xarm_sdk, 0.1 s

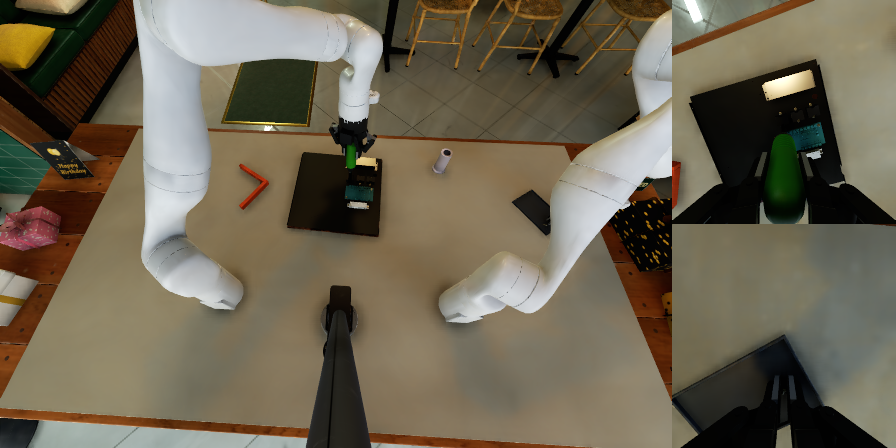R 347 -682 28, 0 0 -100, -100 -8 0, 6. L 460 -14 182, 3 -2 -100, -33 -94 1, 31. Camera -98 3 805, 45 2 -89, 5 -100 0
right.set_servo_cartesian([346.9, -682.1, 28.2, -179.9, 0.0, -85.4])
right.set_gripper_position(62)
left.set_servo_cartesian([459.8, -13.5, 182.1, 179.3, -2.0, -19.4])
left.set_gripper_position(313)

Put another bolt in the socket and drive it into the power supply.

right.set_servo_cartesian([353.1, -686.7, 28.7, -179.9, -0.1, -85.4])
right.set_gripper_position(50)
left.set_servo_cartesian([459.8, -13.5, 183.1, 179.3, -2.0, -19.4])
left.set_gripper_position(216)
